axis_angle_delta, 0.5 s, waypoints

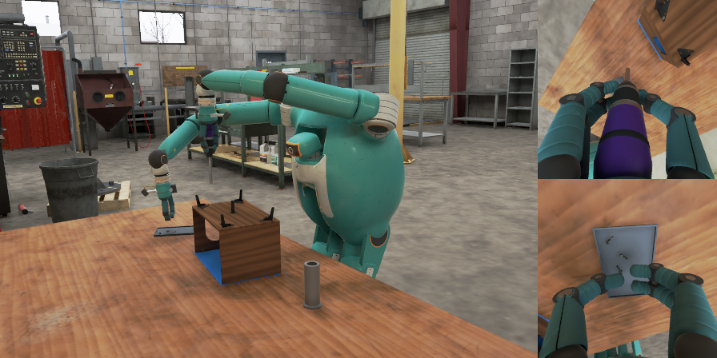R 509 -371 812, -11 -1 -99, -44 -90 6, 7, tips 0 -13 129, 12 11 131, -12 12 131. L 408 -203 1089, 1 -4 -100, 77 64 -2, 21, tips 0 19 144, 12 -19 146, -12 -17 146. Base. Camera 1099 1338 1319, -51 -84 -20, -85 52 -3

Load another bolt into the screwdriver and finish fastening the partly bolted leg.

right position: 0.1 0.1 -3.0; rotation: 0.02 -0.23 0.97 1.9; thumb: 0.0 0.0 0.0; index: 0.0 0.0 0.0; middle: 0.0 -0.1 0.0
left position: 0.0 0.0 0.1; gripper: 0.6; thumb: 0.0 -2.9 -1.5; index: 0.0 2.5 -1.1; middle: 0.0 2.0 -0.9
base: 0.0 0.0 0.0
